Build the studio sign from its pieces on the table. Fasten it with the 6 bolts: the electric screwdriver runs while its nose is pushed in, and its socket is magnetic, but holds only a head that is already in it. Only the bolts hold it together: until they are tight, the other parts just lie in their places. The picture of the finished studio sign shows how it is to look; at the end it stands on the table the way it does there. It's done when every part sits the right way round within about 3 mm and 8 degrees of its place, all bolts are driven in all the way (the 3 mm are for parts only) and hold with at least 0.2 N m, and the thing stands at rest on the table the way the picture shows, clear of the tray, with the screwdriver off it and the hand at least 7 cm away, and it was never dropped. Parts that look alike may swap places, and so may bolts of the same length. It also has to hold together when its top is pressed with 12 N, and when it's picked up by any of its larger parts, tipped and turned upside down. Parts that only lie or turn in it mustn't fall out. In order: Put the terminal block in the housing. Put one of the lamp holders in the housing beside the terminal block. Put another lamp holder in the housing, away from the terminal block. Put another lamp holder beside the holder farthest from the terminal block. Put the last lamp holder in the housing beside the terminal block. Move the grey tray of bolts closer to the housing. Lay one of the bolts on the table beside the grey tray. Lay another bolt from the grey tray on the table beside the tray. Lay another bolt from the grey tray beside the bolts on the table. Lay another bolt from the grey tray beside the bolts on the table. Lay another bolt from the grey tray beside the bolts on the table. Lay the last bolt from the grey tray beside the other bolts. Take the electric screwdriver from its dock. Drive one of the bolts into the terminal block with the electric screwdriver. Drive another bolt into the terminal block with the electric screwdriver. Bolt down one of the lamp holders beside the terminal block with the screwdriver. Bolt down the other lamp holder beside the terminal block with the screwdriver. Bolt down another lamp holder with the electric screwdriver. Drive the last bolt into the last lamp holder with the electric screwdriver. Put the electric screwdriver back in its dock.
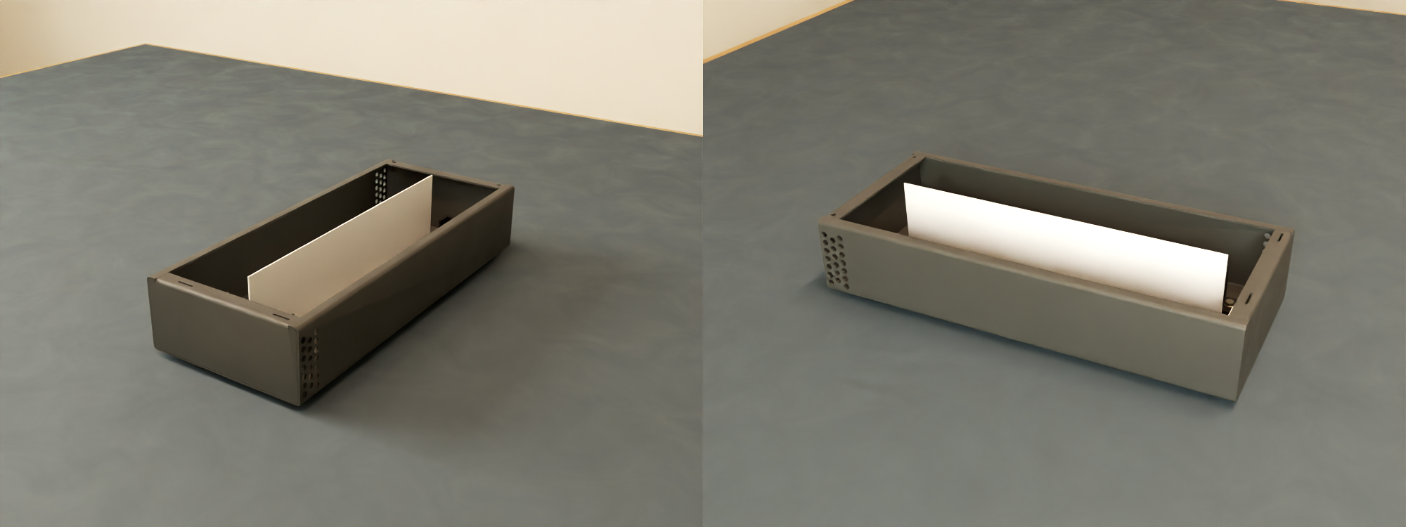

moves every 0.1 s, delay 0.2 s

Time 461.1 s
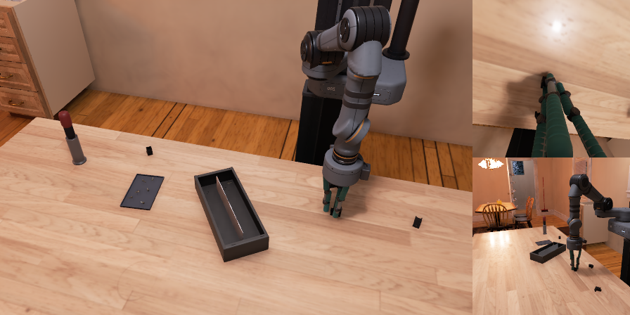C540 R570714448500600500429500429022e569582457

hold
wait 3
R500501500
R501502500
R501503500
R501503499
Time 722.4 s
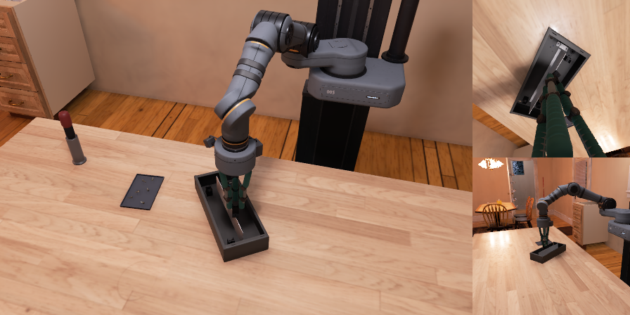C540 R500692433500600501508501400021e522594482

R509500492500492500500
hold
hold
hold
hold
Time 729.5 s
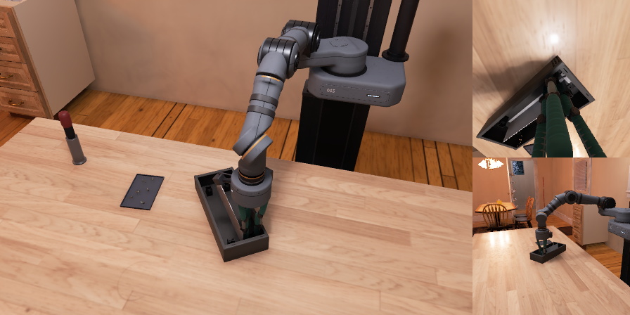C540 R508710425500600500533500406021e525607473

R500503499
R500500500
hold
hold
hold
hold
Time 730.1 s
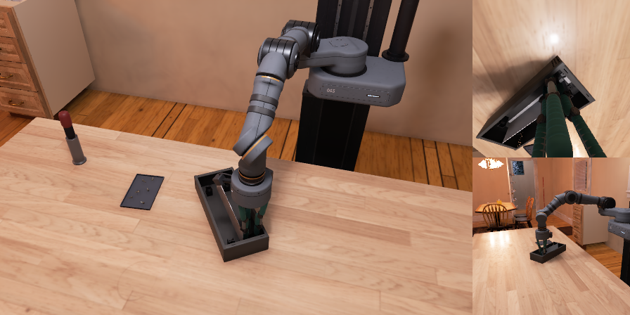C540 R508710425500600500533500406021e525607473

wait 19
R500500499500500500515
R500500499500500500504
hold
hold
hold
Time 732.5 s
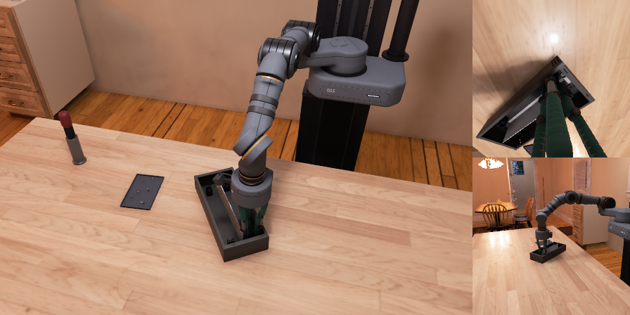C540 R508710425500600500533500406024e525607473

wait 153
R500499499
R500496499
R500491499
R499484500
R499480502
R500477502
R501477501
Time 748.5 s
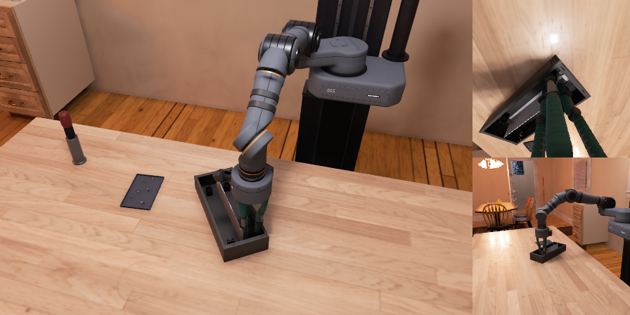C540 R508704425499600499533500406025e526603474

R502479501
R501484502
R500489501
R499494500
hold
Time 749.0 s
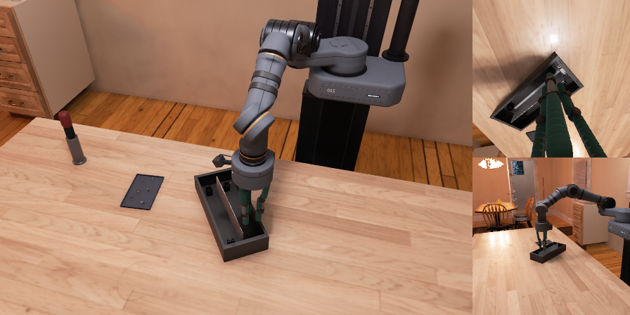C540 R509695426499600500533500406025e527596476

hold
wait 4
B500499500
B500493500
B500483500
B500471500
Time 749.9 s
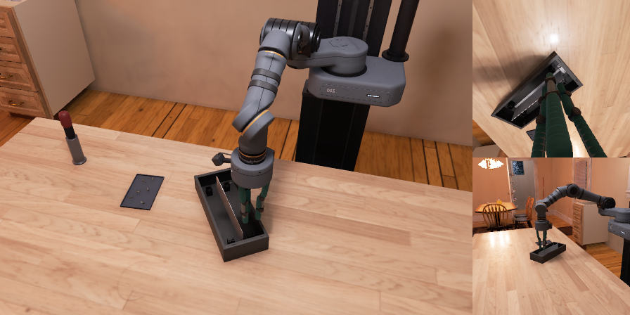C540 R508694425500600500533500406025e526596476

B500460500
B499451500
B499444500
B500439500
B500434500
